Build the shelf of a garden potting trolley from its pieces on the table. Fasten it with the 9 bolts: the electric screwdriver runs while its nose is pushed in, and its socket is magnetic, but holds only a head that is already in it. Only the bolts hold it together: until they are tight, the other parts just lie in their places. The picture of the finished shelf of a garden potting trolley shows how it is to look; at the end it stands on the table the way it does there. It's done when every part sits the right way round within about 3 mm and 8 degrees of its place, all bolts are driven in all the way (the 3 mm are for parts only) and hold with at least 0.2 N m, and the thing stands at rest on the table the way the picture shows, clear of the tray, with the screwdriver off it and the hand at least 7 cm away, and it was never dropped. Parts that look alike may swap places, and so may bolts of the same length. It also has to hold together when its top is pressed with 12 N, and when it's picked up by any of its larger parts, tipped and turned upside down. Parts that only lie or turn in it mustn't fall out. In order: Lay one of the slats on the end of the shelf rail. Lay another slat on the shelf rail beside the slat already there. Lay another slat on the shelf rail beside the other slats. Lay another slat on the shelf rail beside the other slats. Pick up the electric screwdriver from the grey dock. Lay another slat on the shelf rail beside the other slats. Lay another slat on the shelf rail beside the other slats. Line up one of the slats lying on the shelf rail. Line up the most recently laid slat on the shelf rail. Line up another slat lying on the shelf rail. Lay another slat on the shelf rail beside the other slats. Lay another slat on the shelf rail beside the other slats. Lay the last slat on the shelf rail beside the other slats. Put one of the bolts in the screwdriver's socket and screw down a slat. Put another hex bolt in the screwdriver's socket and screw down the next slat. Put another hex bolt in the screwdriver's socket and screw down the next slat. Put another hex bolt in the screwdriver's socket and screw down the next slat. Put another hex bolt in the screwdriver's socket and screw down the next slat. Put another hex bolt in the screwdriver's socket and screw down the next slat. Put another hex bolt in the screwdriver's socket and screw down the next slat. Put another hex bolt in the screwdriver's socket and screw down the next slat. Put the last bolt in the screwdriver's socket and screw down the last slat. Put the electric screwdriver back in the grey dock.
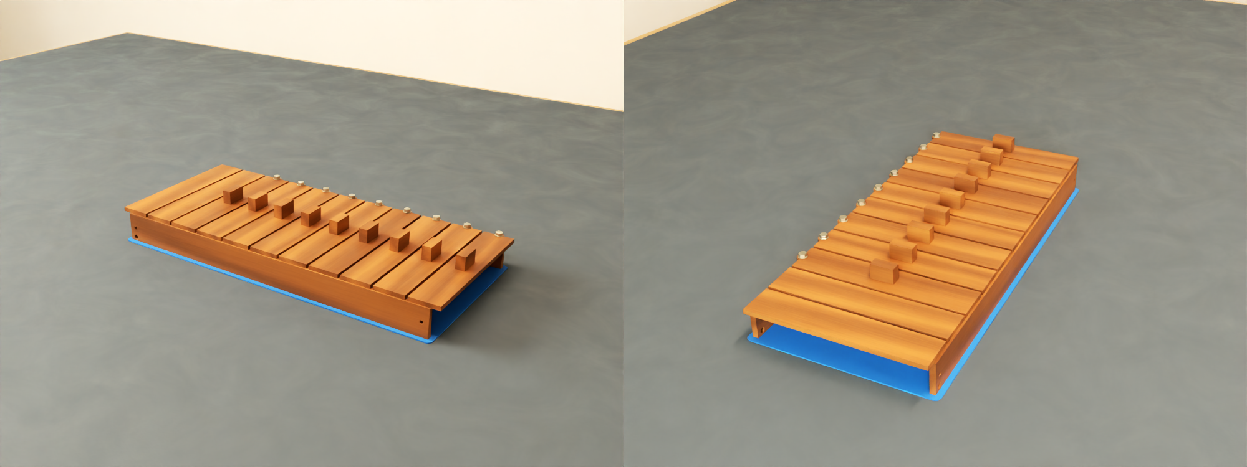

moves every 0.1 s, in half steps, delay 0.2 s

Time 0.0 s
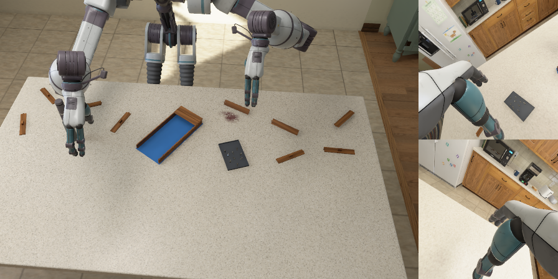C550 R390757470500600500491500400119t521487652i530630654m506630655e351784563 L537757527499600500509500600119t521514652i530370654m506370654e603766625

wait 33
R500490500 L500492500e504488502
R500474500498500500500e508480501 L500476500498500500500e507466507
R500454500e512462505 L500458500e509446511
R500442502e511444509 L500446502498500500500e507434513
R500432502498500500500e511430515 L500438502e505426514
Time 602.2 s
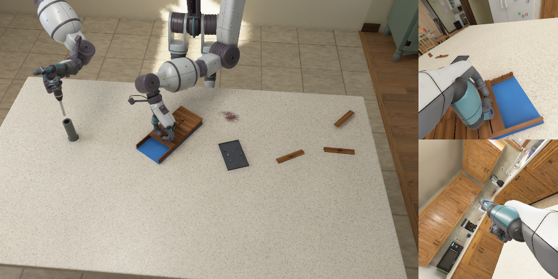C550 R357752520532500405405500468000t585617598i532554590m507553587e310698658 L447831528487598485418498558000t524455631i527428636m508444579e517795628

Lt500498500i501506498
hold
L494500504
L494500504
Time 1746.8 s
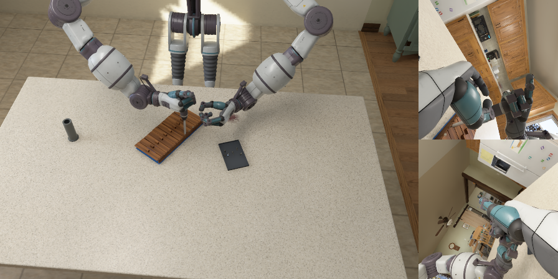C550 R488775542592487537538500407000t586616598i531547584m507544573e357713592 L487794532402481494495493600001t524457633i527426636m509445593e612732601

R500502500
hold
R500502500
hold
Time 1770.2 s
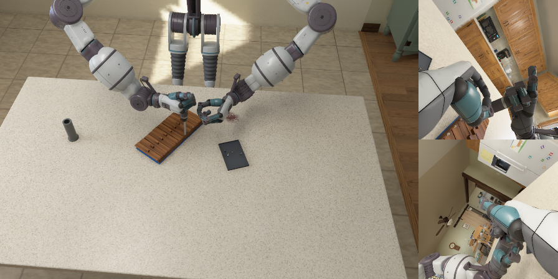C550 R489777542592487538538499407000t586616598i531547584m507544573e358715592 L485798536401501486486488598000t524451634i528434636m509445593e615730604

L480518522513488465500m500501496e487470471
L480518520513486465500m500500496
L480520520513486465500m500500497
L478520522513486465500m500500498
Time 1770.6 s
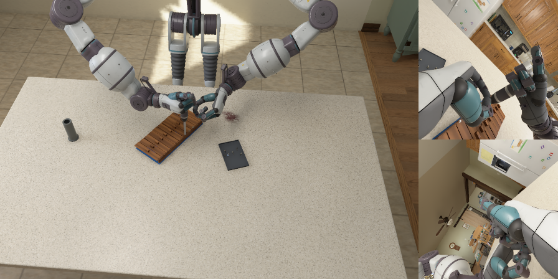C550 R489777542592487538538499407000t586616598i531547584m507544573e358715592 L481803541406527477472484595000t524451634i528435636m509446590e615726602

R500506500 L478518520513486465500e435454423
L478520520513486465500m500500499e405428398
R498506498 L477520518513486465500e382420392
L477522518513486465500e371426403
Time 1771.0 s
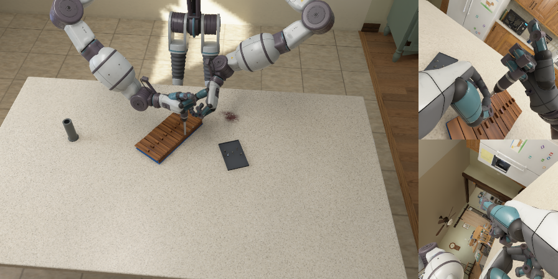C550 R489778542592487538538499407000t586616598i531547584m507544573e358715592 L477809546419551472459483589000t524452634i528435636m509446587e606720590

L477520516513486463500e366436415
L477516514513486463500e362444429
R502508502 L477520518513486463500e358452440
L477520516513486463500e355456452
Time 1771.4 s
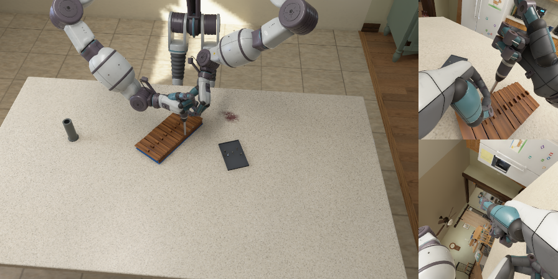C550 R488778542592487538538499407000t586616598i531547584m507544573e358715592 L473814550437572471446487583000t524452634i528435636m509445587e581705570

L475522516513484465500e354462464
L475522514511486467500e357468474
L479528512510488471500e378482484
R500506502 L486536505506492481500
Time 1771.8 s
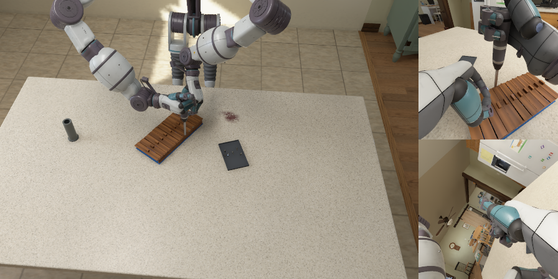C550 R489778542592487538538499407000t586616598i531547584m507544573e359715591 L470820555460588473436494576000t524452634i528435636m509445587e552696560

L492536501503496490500e452518500
L498534500
L500524498
R500506500 L500516498
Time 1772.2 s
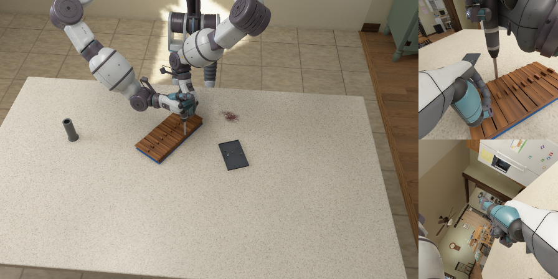C550 R488778542592487538538499407000t586616598i531547583m507544573e358716592 L468827557472593475432499573000t524452634i528435636m509445587e534696558

L500508498
L500504498
hold
R500508500
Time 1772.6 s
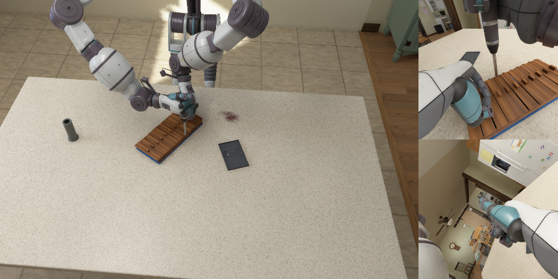C550 R488778542592487538538499407000t586616598i531547583m507544573e359715592 L468830557472593475432499573000t524452634i528435635m509445587e533699558

hold
hold
Ri501501496
Rm500503496
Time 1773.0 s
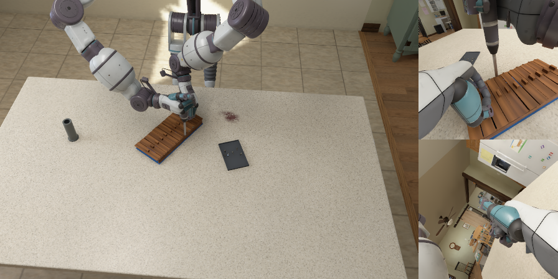C550 R489778542592487538538499408000t586616598i531547583m507543573e359716592 L468830557472593475432499573000t524452634i528435635m509445587e533699558

hold
hold
hold
hold
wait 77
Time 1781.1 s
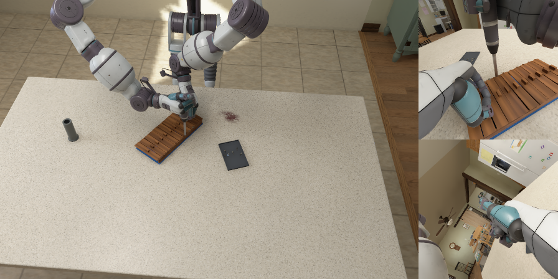C550 R489778542592487538538499407000t587616598i532547583m507544573e359716592 L468830557472593475432499573000t524452634i528435635m509445587e533699558

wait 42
R500504500
R500498500
R500492498502500500500
R500486498
R500476500500500500500
R500460500 L500496500
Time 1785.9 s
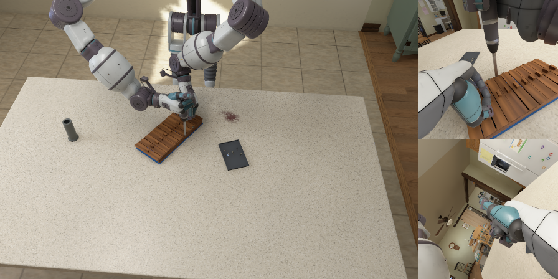C550 R488777542592487538538500407000t586616598i532547583m507544573e358715592 L468830557472593475432499573000t524452634i528436635m509445587e533699558

R498446500 L506490499
R494430499500502502500e476452506 L530486497
R488420495 L560484495
R479410492498504502500 L584482495
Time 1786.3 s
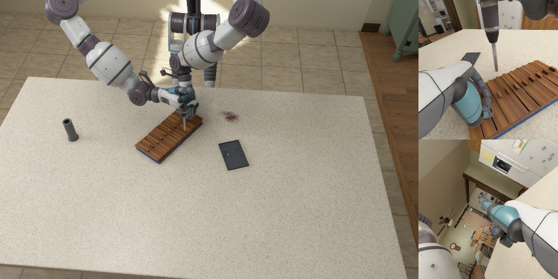C550 R488768542592487537538500407000t586616598i532547583m507544573e355711593 L469828556472593475432499573000t524452634i528435636m509445587e533698558

R473404490498506502500e460440525 L596480492e587470509
R469404489500506502500 L592484494500494502500e598486516
R471402488500506500500 L580488493500488502500e594496518
R473400486500506500500 L565492490500484504500t501500499i500499499m500500501
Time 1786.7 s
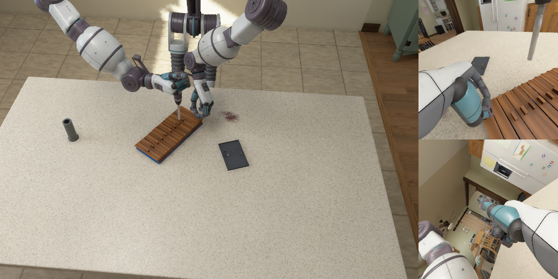C550 R483748540593487534534500406000t586616598i532547583m507543573e347698597 L488824555472593475431499573000t524452634i528435636m509445587e548691559

R471404486 L549496490500480504500t500503499i499494499m500500503
R471410488498504500500e472446530 L531498489502474506500t500505500i499492500m500501505
R473420490498504500500 L517500489503468508500t500505500i499493500
R479434492500504502500 L511502489503464508500m500500503
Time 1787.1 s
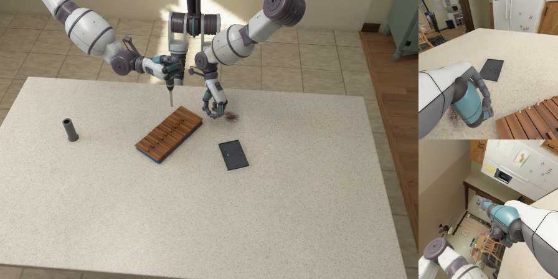C550 R477726537594487530530500405000t586616598i532547583m507543573e339686604 L501822552473592471422497563000t524453633i527432635m509446589e564690562

R486448495500504502500 L507502487503464508500
R492466497 L507502487501464506500
R494480497 L507502489501464506500
R498490498 L505502490503464508500
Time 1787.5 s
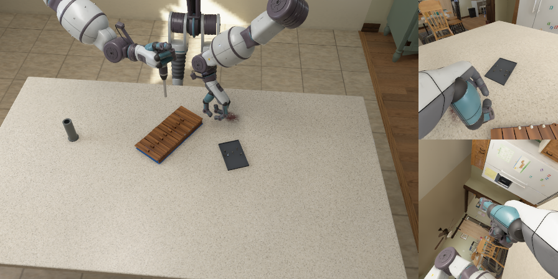C550 R473713535595487527527500404000t586616598i532547583m507543573e334678610 L503822549475591466409490540001t524457633i527426635m509446593e568693564

L507500485503464508500
L507502487503464508500
L507502489503464510500
L507502489501464510500
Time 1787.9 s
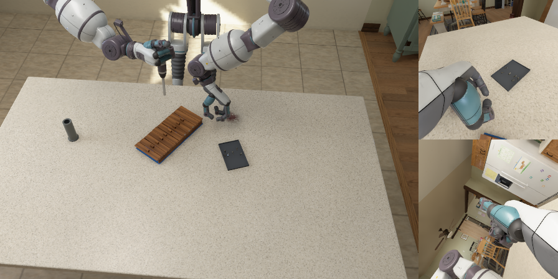C550 R472711535595487527527500404000t586616598i532547583m507543573e334676611 L505823547480590461402484513001t524457633i527426635m509446593e570696565

L507502487501464508500
L505502490503464508500
L505500488503464508500
L507502487503464508500
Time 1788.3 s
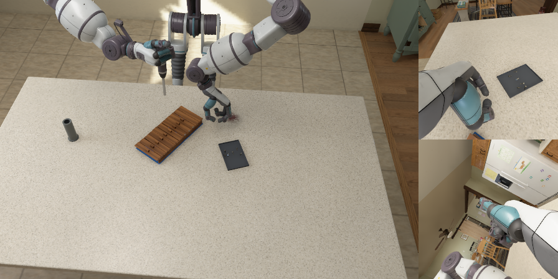C550 R472711535595487527527500404000t586616598i532547583m507543573e334676611 L507823544485589457404478486001t524457633i527426635m509446593e572700566

L507502487503464508500
L507502487503464508500
L507500485501464510500
L507500487501464510500
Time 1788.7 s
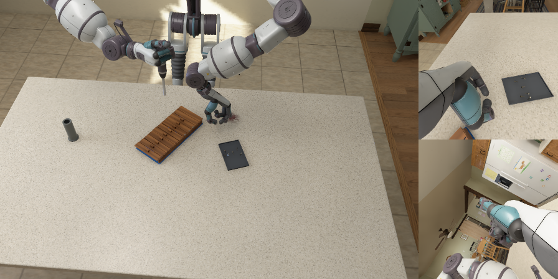C550 R472711535595487527527500404000t586616598i532547583m507543573e334676611 L508823541492589456413473460001t524457633i527426635m509446593e575703567

L507500487503464508500
L507502487503464508500
L507502485503464510500
L507502485501464510500
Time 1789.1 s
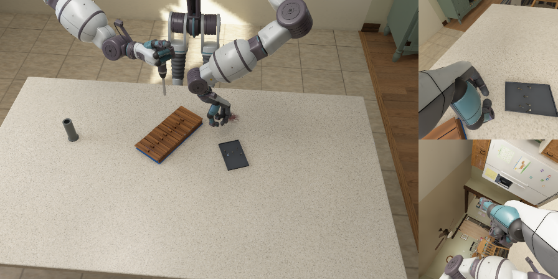C550 R473711535595487527527500404000t586616598i532547583m507543573e334676611 L510823538499590456429468437001t524457633i527426635m509446593e577706569

L507500487501464508500
L507500487503464508500
L507500485503464510500e513506507
L507502487501464510500
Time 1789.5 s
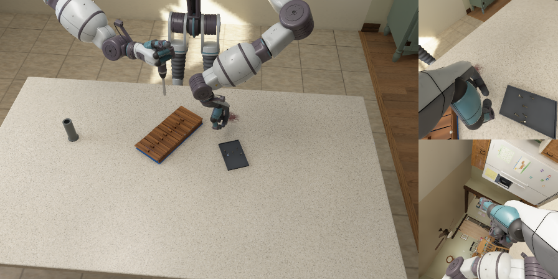C550 R473711535595487527527500404000t586616598i532547583m507543573e334676611 L511823535505590457452465420001t524457633i527426635m509446593e580709571

L507502485501464510500
L507502485503464510500
L507500485503464508500
L507500487501464508500
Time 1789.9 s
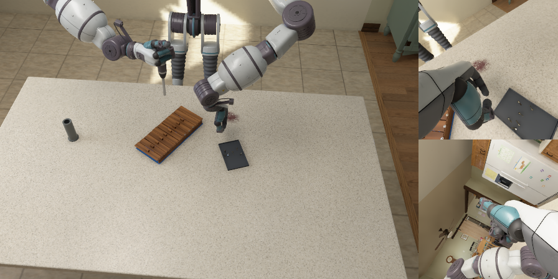C550 R472711535595487527527500404000t586616598i532547583m507543573e334676610 L513824532510591461478464409001t524457633i527426635m509446593e583711572

L507502487501466510500e517506509
Re502494498 L509500485501464510500
L509500485501464510500
L509500485503464510500
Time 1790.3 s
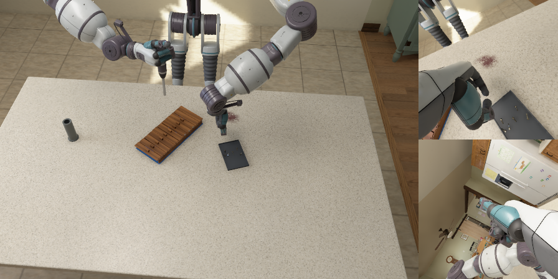C550 R472711535595487527527500404000t586616598i532547583m507543573e334676610 L515824530515593466506465407001t524457633i527426635m509446593e586713574

L507500485503464510500
L507502485501464508500
L507500485501464508500
L509500487501464510500e519502512
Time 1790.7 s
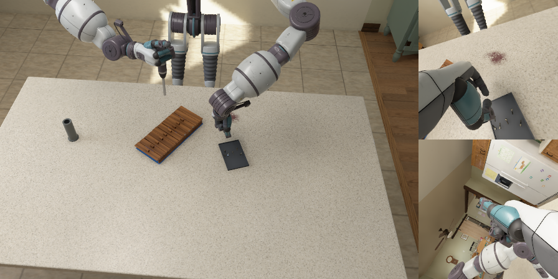C550 R473711535595487527527500404000t586616598i532547583m507543573e334676610 L516824526518594472534468412001t524457633i527426635m509446593e590715577

L509500487501464510500
L509500485501464510500
L511502487501464510500
L511500485501464510500
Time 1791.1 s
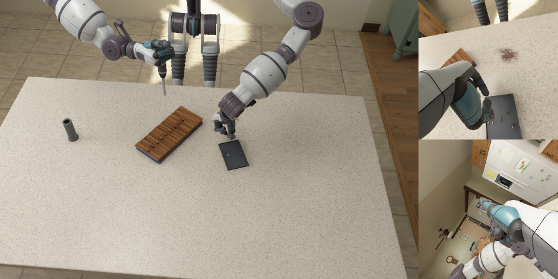C550 R472711535595487527527500404000t586616598i532547583m507543573e334676610 L518824523519596478559471424001t524457633i527426635m509446593e594716580

L509500485501466508500
L509500485501464508500
L509500485501464510500e521502516
L509502487501464510500
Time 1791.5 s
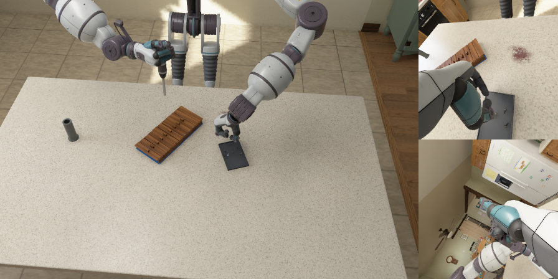C550 R473711535595487527527500404000t586616598i532547583m507543573e334676610 L520824520518597484579476443001t524457633i527426635m509446593e598719583

L509502487501464510500
L509502487501464510500
L509500485501464510500
L509500485501464510500e519498516
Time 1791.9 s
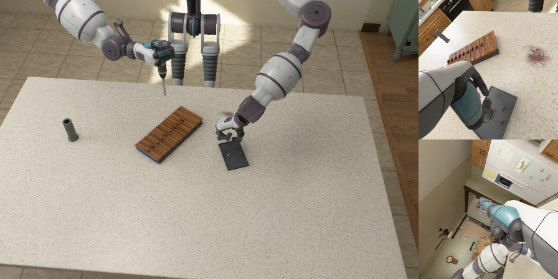C550 R472711535595487527527500404000t586616598i532547583m507543573e334676610 L522824518515598491593483467001t524457633i527426635m509446593e602720587

L511500487501464508500
L509500487501464508500
L511502487501464510500
L511502487501464510500
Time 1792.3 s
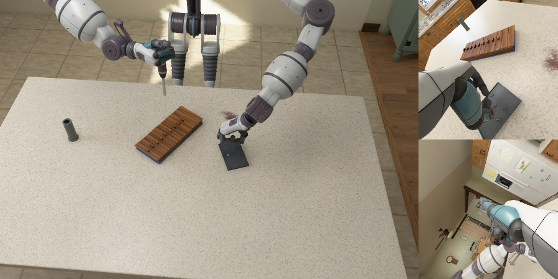C550 R472711535595487527527500404000t586616598i532547583m507543573e334676610 L524824514511599495599489494001t524457633i527426635m509446593e606720590

L509500487501464510500
L509502487501466508500
L509504487501468508500e515494511
L507510489499474506500
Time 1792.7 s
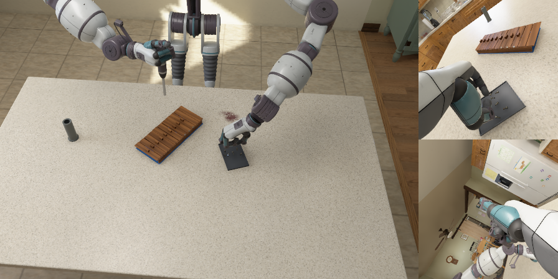C550 R473711535595487527527500404000t586616598i532547583m507543573e334676610 L525825512504600499598496521001t524457633i527426635m509446593e610721594

L505520494498480504500
L504530498500488502500
L502534500
L500528500
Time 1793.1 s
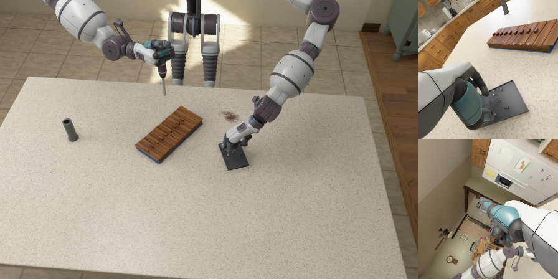C550 R472711535595487527527500404000t586616598i532547583m507543573e334676610 L527828509501600500592499538001t524457633i527426635m509446593e612721596

L498520500
L498510500
hold
hold
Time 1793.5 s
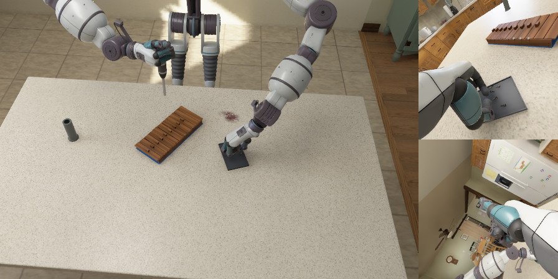C550 R472711535595487527527500404000t586616598i532547583m507543573e334676610 L527834509500600501592499539001t524457633i527426635m509446593e610724596

hold
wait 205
L500492502502508502500
L500486502504518502500
L500488504506526499500
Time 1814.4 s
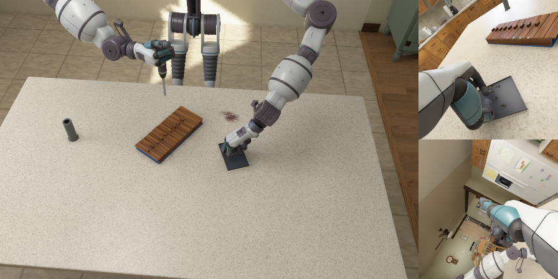C550 R472711535595487527527500404000t586616598i532547583m507543573e334676610 L527834509501600500592499539001t524457633i527426635m509446593e610725596

L498496504508532497500
L500500504508536497500e468508475
L498500504510538499500
L500498504510536499500
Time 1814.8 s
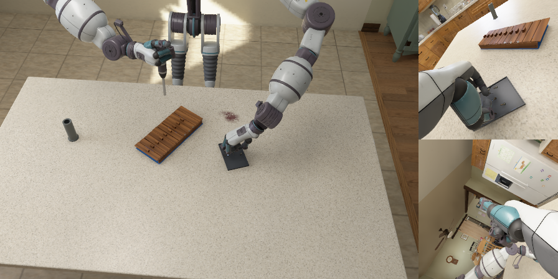C550 R473711535595487527527500404000t586616598i532547583m507543573e334676610 L527831510501600504598498522001t524457633i527426635m509446593e608727594

L499500506510536497500
L499500506510538497500
L498500504510538497500e451502466
L498500504510536497500
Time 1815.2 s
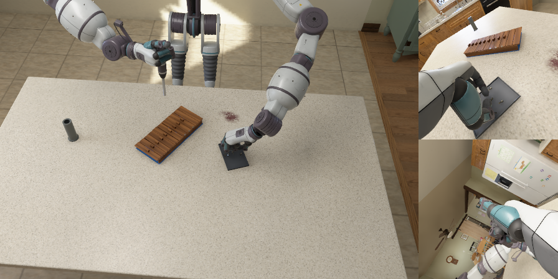C550 R472711535595487527527500404000t586616598i532547583m507543573e334676610 L527831512503600509600497494001t524457633i527426635m509446593e600729589

L498500504510536497500
L498498504510536497500
L498498504508538497500
L498502504508536497500e445498471
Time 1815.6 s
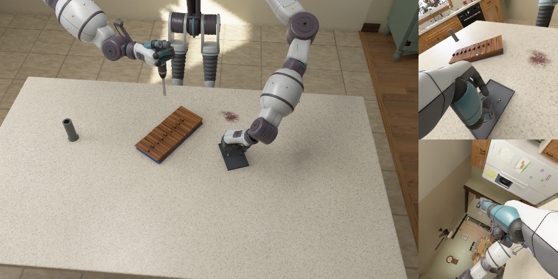C550 R472711535595487527527500404000t586616598i532547583m507543573e334676610 L527831513507599514594498466001t524457633i527426635m509446593e590730582

L498508504508530497500
L498512502506520498500
L500518502
L500516502
